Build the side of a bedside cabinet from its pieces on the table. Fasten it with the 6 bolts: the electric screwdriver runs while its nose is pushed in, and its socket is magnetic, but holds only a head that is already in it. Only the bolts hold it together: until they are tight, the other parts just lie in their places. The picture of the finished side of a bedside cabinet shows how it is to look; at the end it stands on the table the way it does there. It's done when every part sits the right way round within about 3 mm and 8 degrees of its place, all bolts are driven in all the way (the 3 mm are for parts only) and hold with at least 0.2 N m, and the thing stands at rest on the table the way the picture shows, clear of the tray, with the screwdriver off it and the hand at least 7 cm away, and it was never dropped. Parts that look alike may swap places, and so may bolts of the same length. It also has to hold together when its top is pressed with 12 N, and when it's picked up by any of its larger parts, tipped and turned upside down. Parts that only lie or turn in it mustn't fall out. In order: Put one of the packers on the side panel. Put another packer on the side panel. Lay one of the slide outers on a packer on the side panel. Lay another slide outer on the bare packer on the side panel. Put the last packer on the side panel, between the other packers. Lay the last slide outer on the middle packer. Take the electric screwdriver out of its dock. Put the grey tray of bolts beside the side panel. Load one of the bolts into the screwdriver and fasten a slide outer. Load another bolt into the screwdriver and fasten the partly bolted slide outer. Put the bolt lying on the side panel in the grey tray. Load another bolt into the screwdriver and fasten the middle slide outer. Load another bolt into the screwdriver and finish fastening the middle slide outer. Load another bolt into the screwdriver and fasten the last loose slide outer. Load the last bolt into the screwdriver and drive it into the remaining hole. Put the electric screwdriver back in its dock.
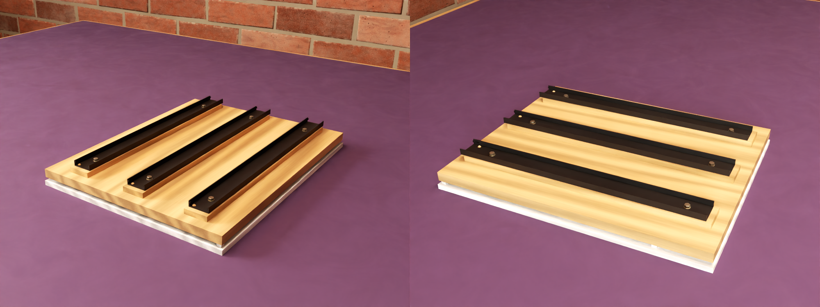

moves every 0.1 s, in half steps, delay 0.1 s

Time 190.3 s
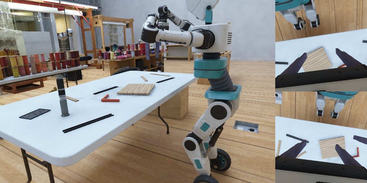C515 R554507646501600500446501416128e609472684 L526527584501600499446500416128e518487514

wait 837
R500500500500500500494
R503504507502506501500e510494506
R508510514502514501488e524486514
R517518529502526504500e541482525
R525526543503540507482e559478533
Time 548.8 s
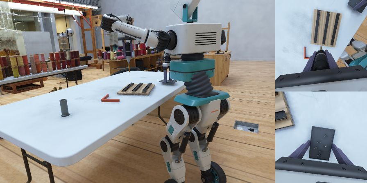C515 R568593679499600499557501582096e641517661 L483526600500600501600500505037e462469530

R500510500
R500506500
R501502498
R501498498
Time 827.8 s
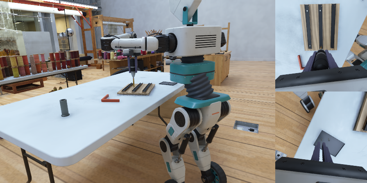C515 R579584673501600499402501522010e653521660 L489554603500600501599500488037e457497537

hold
hold
hold
hold
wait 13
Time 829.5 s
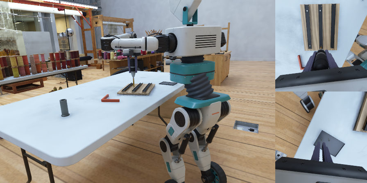C515 R579584673501600499402501522010e653521660 L490554603500600501599500488037e457497537

hold
hold
hold
hold
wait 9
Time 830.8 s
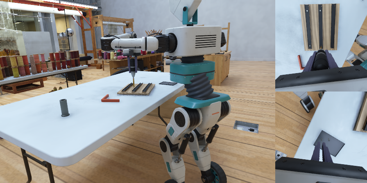C515 R579584673501600499402501522010e653521660 L489554603500600501599500488037e457497537

hold
hold
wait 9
R500504500 L500500500
R500510500500498500500 L500502500e500494500
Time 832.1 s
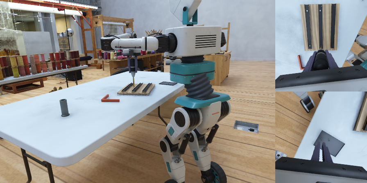C515 R579584673501600499402501522010e653521660 L489554603500600501599500488037e457497537

R500518500 L500508500
R500526500500498500500 L502512501
R500532500500498500500 L501514498
R500532500500498500500 L500508500
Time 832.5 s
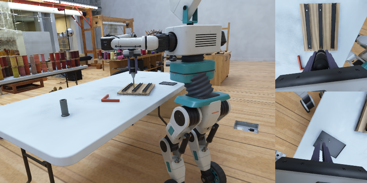C515 R579588673501600499402501521010e652521660 L490556603500600501599500488037e457497537

R501530498500498500500 L500506500
R500524500502498501500 L502506501
R500518500 L500504500
R500512500 L497500501
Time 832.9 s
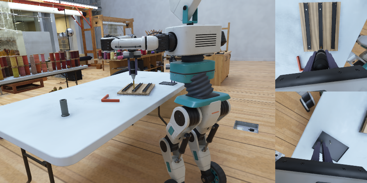C515 R579595673501600499402501519010e652524659 L490559603500600501599500488037e457498537

R500508500
R500506500 L499498497
R500504500500500500490 L502498497
L505498499
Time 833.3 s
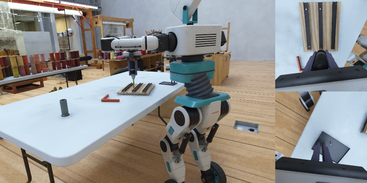C515 R579597673501600499402501519010e652525659 L489559603500600501599500488037e457498537

L505498503
L501498505
L495496504
L493496500
